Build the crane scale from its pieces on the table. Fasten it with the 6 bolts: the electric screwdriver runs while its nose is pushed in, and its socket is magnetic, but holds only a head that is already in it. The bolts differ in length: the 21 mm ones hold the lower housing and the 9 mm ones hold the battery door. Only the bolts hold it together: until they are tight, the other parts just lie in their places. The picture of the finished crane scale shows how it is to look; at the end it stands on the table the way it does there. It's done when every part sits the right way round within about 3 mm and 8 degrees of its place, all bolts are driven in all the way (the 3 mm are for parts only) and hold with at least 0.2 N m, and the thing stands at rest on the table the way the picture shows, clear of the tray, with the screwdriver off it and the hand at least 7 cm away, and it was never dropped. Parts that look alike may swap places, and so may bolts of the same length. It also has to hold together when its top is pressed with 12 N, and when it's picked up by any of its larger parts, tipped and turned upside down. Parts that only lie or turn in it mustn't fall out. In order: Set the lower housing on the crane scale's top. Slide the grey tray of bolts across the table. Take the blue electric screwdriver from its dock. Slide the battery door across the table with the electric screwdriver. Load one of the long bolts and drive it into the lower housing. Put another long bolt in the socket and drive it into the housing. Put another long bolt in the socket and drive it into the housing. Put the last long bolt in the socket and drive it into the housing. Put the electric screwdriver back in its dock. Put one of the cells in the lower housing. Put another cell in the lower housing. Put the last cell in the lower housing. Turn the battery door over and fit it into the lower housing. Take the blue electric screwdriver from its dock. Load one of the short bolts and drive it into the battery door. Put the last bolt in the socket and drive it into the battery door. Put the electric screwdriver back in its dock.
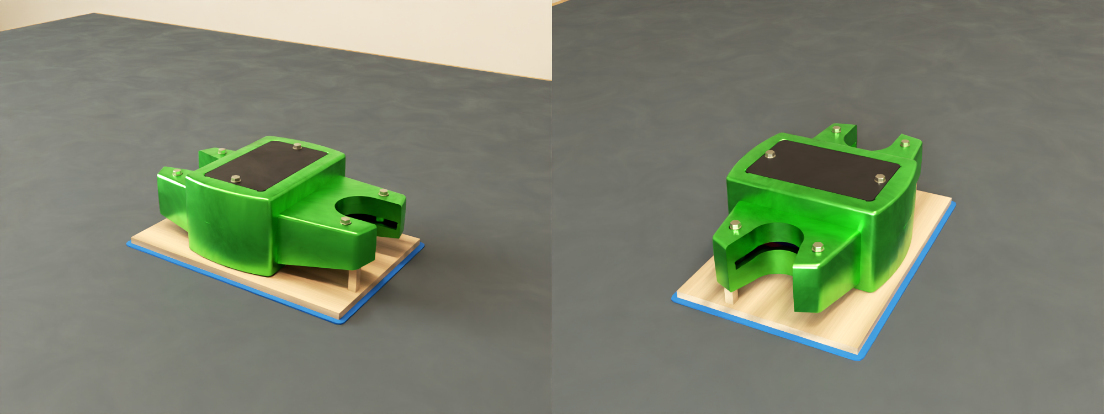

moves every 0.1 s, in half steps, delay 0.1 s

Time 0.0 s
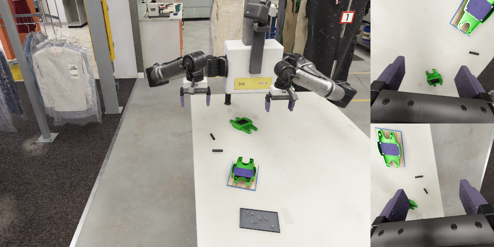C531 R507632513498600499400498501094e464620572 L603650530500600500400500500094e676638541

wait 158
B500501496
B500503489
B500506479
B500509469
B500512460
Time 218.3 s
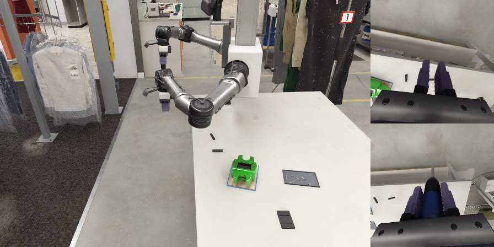C531 R463637666490600500487499599031e498609739 L473669572498600499496501600014e517638504

B498500589
B498500589
B499500589
B499500589
B499500589
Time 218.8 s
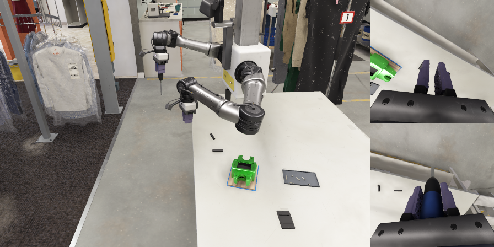C531 R462637627491600497456499590031e472609707 L502669540499600498464501593014e566638491

B498500589
B498501589
B499501588
B499500586
B499500584
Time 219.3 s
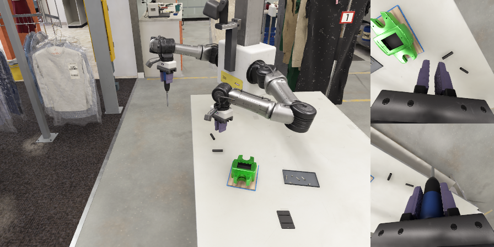C531 R474637588492600494429499571031e457609667 L540669519499600498436501577014e616638493

B499501583
B499501581
B499501578
B500501575
B500500572
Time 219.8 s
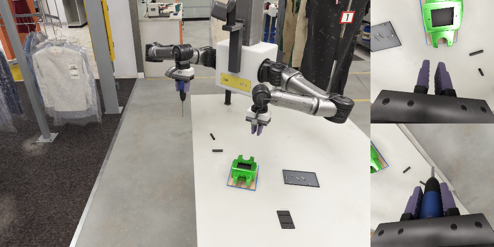C531 R496637558494600492411499546031e456609629 L579669511500600498416501554014e659638509

B499500569
B499501566
B500501563
B500500559
B500500555
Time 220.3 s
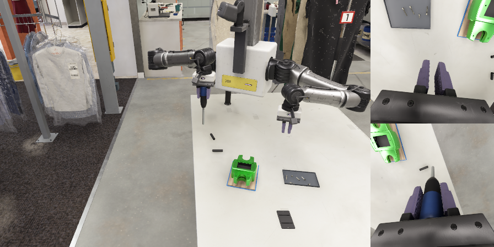C531 R520637539497600491403499523031e464609597 L612669514501600498405501532014e690638532

B500501550
B500501546
B499500542
B499500538
B500500533
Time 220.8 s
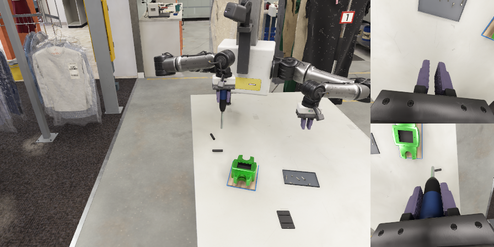C531 R540637528498600490400499505031e474609576 L635669521501600498401501514014e709638553

B501500528
B500500523
B500500517
B500500513
B500500508
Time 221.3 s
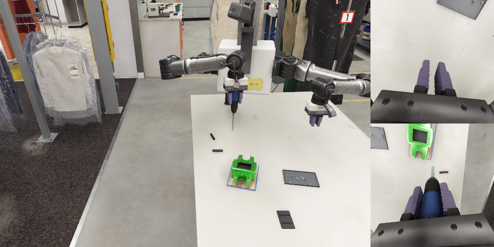C531 R551637524499600490400499495031e481609565 L646669526501600498400501504014e717638565

hold
hold
hold
hold
hold
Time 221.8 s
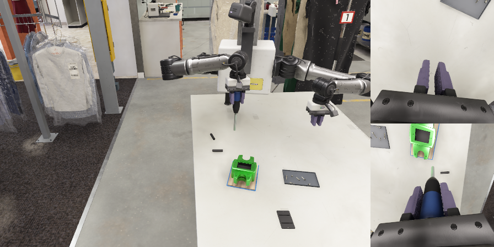C531 R552637524499600490400499494031e482609564 L648669527501600498400501503014e718638567

hold
hold
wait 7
R502500492 L496504492502500500540
R504506472 L484514474506498500540
R509514450502500500500 L472526454512496500540
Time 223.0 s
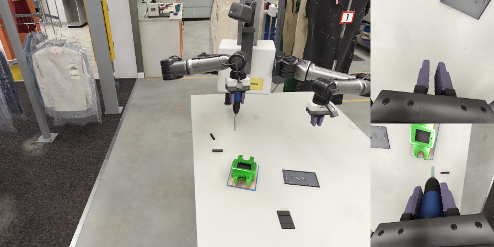C531 R553637523499600490400499494031e482609564 L647670526501600500400501503014e718638566

R511516434 L465532440516496500540
R515518426502500500500 L461536436518496500540
R515520424 L461538434518494500540
R515520430502500500500 L461540434518494500540
R511516442 L461540432518494500540
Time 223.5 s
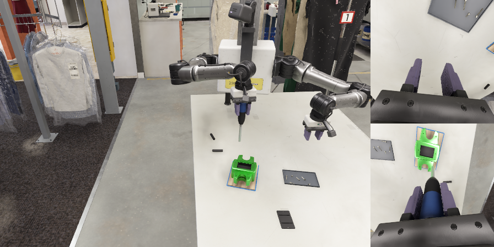C531 R556642505499600493400499494031e492613558 L638679510501599515400501498043e705645553

R506510458 L461540434518496502540e433512451
R502504480 L461538436516496502537e432496453
R502500494 L463534438514494500500
L469528446512494500500
L476520462510498502500
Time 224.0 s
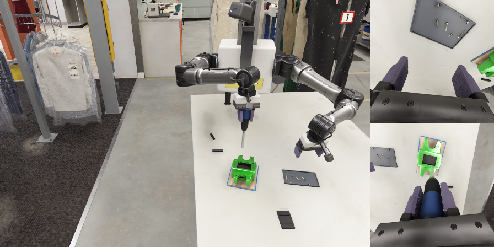C531 R557645498499600493400499494031e499614556 L628689494499595531400501494088e687647540

L490510480
L498504494500500500500
hold
hold
hold
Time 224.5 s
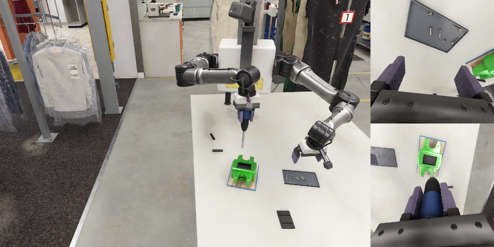C531 R557645498499600493400499494031e499614556 L626691490498594534400501493094e680649537

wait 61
L500500500500500500460
L498502498498518500460
L496506496492544500460
L492510494488564502500e492490492
Re502498502 L490510496486570504500
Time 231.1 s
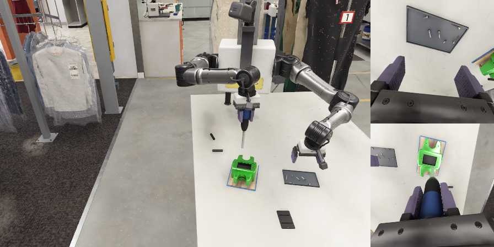C531 R557645498499600493400499494031e499614556 L625692490505595530401501514090e679648536

L492510498486570504460
L492508500486568506460
L494512500488568508460
L494510502490570510460
L496512504492570510463
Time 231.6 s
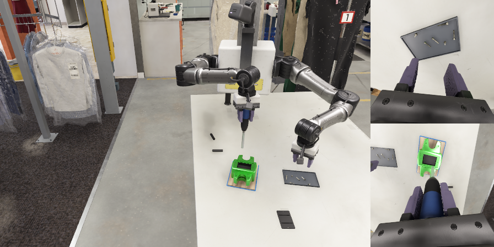C531 R557645498499600493400499494031e499614556 L623694489513598512429501570045e680647536

L496512504494570512500
L498510504494570514500
L500510506496570514500e526498514
L502510508498568514500
L502510506500568514500
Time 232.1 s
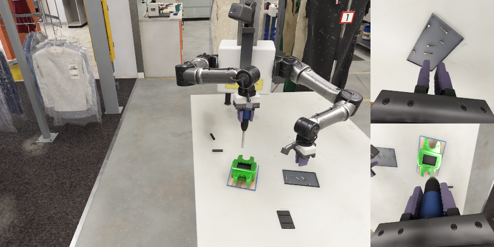C531 R557645498499600493400499494031e499613556 L622697491506600500485501599013e685648539

L502512506500570514500
L504510506502570514500
L506510506504570514500
L508510504506570512500
L510512502508570512500e504500502
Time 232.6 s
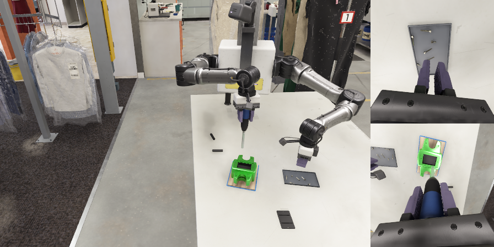C531 R557645498499600493400499494031e499613556 L623700493493600503547501588013e690649542

L510514502510570510500
L512518502510570508500
L512520502510570508500
L512528500510562506500
L510538500510554504500
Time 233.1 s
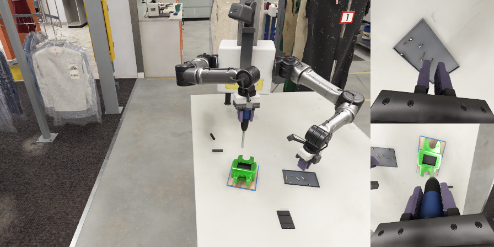C531 R557645498499600493400499494031e499613556 L627705494492598517590500543013e689651542

L506548500508536502500
L502548498504516502500
L500536498500504500500
L500516500
hold
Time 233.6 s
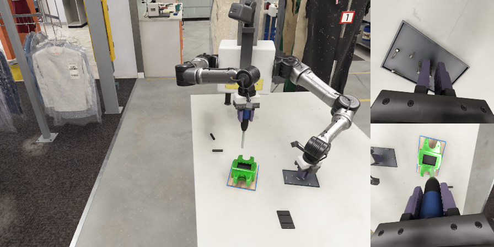C531 R557645498499600493400499494031e499613556 L628715494495597523597500523013e685656541

hold
hold
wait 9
L500502500
L500506500500498500500
L500510500
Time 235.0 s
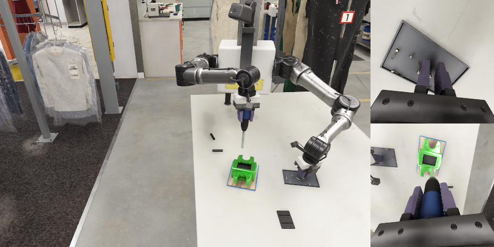C531 R557645498499600493400499494031e499613556 L628715494495597523597500523013e686656541

L500512502
L500512502e500498500
L500512500
L500508498
L500500500
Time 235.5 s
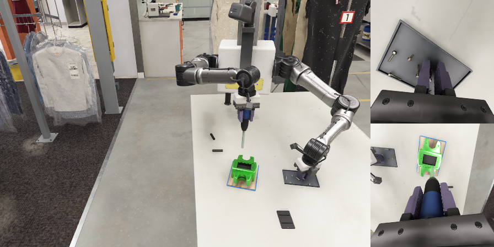C531 R557645498499600493400499494031e499613556 L628718494494597523597500524013e685656541

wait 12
L500500498500500500495
hold
hold
hold
L500500500500498500497
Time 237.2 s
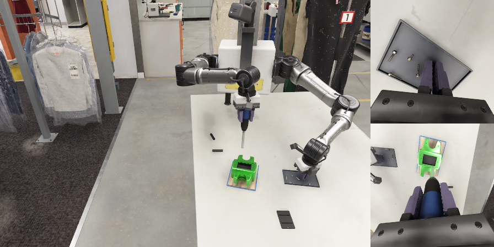C531 R557645498499600493400499494031e499613556 L628718494494597523597500524006e685656541

hold
hold
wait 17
R502498500 L500498500
R518498510500492500500 L500480504492502500500
R540498522500484500500 L500456508482504496500
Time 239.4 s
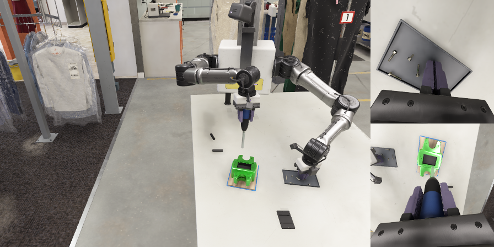C531 R557645498499600493400499493031e499613556 L628717494494597522597500524002e685656541

R562498533500476500500 L500452516464508492500
R572500537500472500500 L500464522446510489500
R574500541500470500500 L500474528436512489500
R574500541500470500500 L498474528434514489500
R574498539500470500500 L498476528436520491500
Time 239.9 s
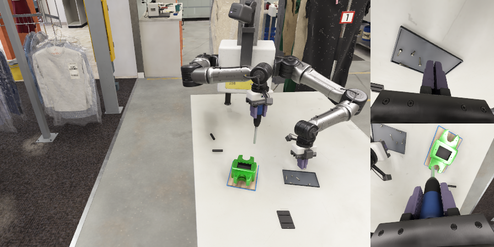C531 R574645507501600493405499470031e506614554 L628707499502598480599501516002e696651546

R574496539500470500500e546492494 L500476528438526495500
R576498539500470500500 L500480532444536499500
R578498539500468500500 L500482538450546503500
R578498539502468500500 L500484540458554506500
R576498539500470500500 L500488542466558508500
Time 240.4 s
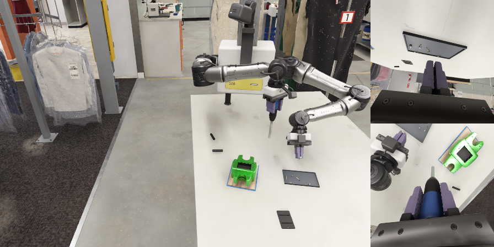C531 R594644517502600493417498445031e518613552 L627702508488575435599501483002e708651557

R574498539500470498500 L498490542472562510500
R574498539500470498500 L496492542476564514500
R570504537500474500500e556496503 L496492542478564516500
R562512531500478500500 L496494542480564518500
R548522523500486500500 L494492540482564520500
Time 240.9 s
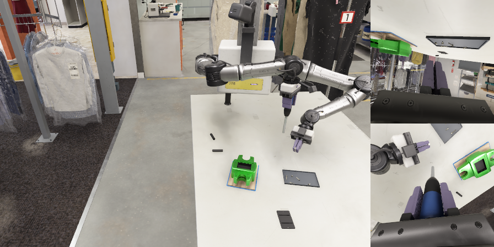C531 R614645527504600495434499425031e533613552 L626699519444555438574501433002e722646575

R534530512500494500500 L492494542486564522500
R524532506500498500500 L490492542488564524500
R520530504 L492490540490562524500
R512520502 L496494526494544518500
R504508502 L498500508498520508500
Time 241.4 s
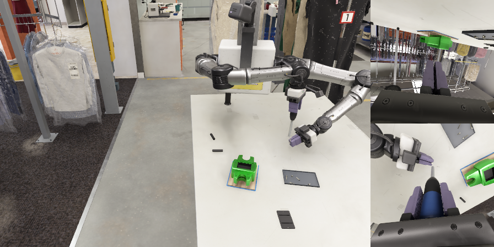C531 R621653530505600495437499422031e541617552 L624697531410535476526501404002e726641581

R500500500 L498502500
hold
hold
hold
hold
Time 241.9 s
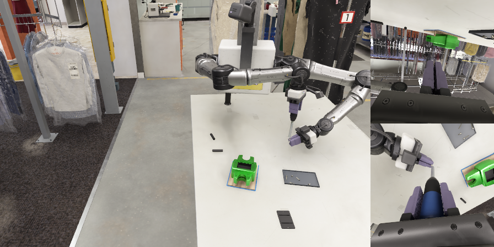C531 R622654530505600495437499422031e542618552 L623697531408533480522501402002e725641580

hold
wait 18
R500498500500502500500
R500498500500528500500
R500500500500558500500
R500500500500572500500e502486502
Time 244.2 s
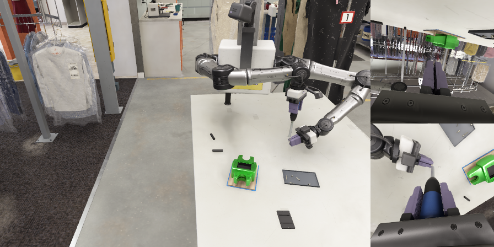C531 R622654530504600494427499431031e542617552 L623697531408533479522501403002e725641580

R500500500500574500500
R498500498500576500500
R498500498500576500500
R500498500500576500500 L502498500
R500498500500576500500e508488504
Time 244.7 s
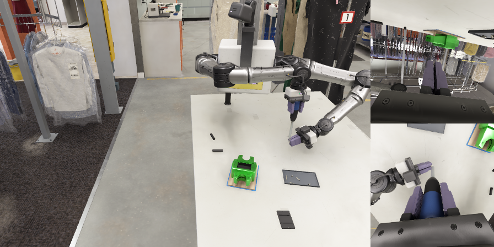C531 R621654530499600493400499493031e542615553 L623697531408533479522501403002e725640580

R500500500500576500500
R498500500500576500500
R498500500500576500500
R500498500500574500500e506490504
R500498502500548500500
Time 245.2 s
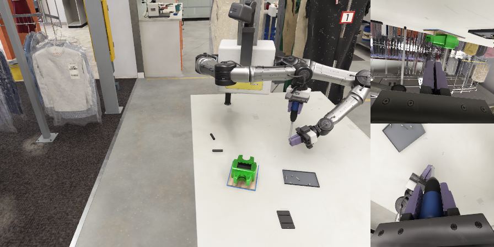C531 R621654531495600495419499559031e544614554 L624697531408533479522501403002e725640580

R500498500500518500500
R500500500500504500500
hold
R500498500
hold
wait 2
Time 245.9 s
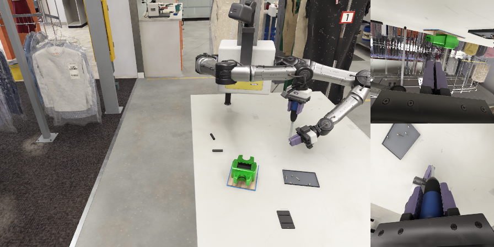C531 R621654531494600496429499570031e545612554 L624697531408533479522501403002e725641580

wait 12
R500500500
R502504500
R502506498
R504506498
R502506500
R502506500
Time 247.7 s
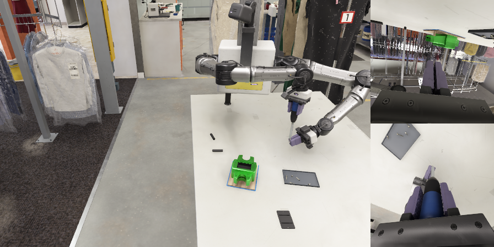C531 R621655531494600496429499570031e545613554 L624697531408533479522501403002e725641580

R500506500
R500498500
hold
hold
hold
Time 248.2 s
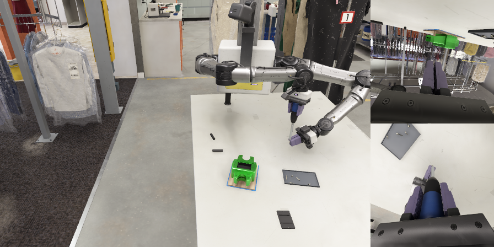C531 R622656531494600496429499570031e545614554 L624697531408533479522501403002e725641580

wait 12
R500500498
hold
R502500498500488500500
R502502498500474500500
R502502500500466500500
R500500500500462500500
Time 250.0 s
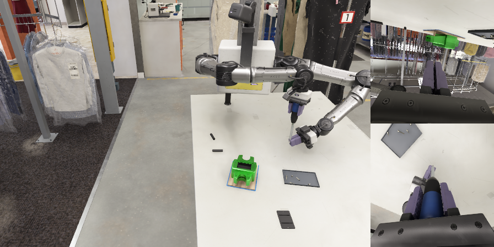C531 R622656531495600495423499564031e545614554 L624697531408534479522501403002e725641580

R500500500500462500500
R500500500500462500500
R500500498500462500500
R500500498500462500500
R500500498500462500500
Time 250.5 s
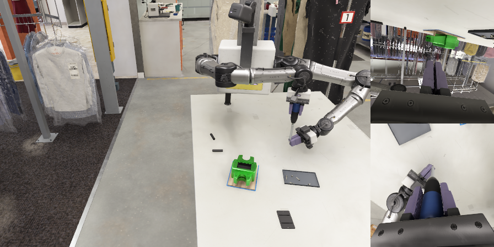C531 R622656531497600494406499534031e544616553 L624697531408534479522501403002e725641580

R504498502498462502500
R504500502498462502500
R502500500500462500500
R500502498500462500500
R500500498500462500500
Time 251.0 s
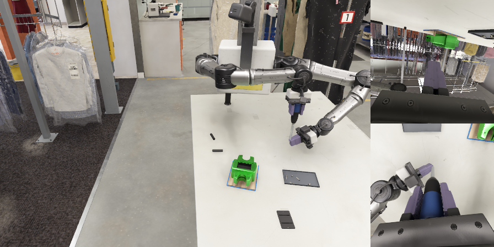C531 R622657530499600493400499499031e544617553 L624697531408533479522501403000e725641580

R500500500500462500500
R502500500500464500500
R502500500500462500500
R502500500500462500500
R500500500500462498500
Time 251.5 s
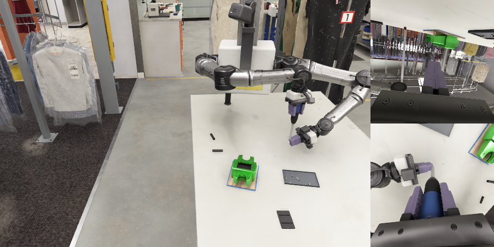C531 R622657530501600493406498465031e544618553 L624697531408533479522501403000e725641580

R502500500500462500500
R502500500500462500500
R502500500500464500500
R498500500500464498500
R500500500500464500500
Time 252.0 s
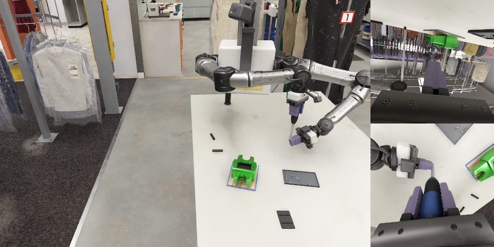C531 R623657530503600494424498435031e543620552 L624697531408533479522501403000e725641580

R500500500500482500500
R500500500500510500500
R502500500500520500500
hold
hold
